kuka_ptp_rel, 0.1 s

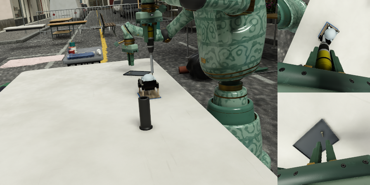R joints 42 42 -27 99 104 -138 -126, 493 -330 64, 0 0 -100, 45 -89 0, 13. L joints 107 35 -84 109 138 -118 43, 458 125 262, 1 -3 -100, 95 32 0, 31. Torso joints 274. Base. Camera 720 1387 428, -14 -94 -31, -98 17 -8

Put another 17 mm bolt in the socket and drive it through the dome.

L: PTP_REL {A1 -0.11, A2 -0.08, A3 -0.02, A4 -0.07, A5 -0.15, A6 0.06, A7 -0.04}
L: GRIP(21.2)
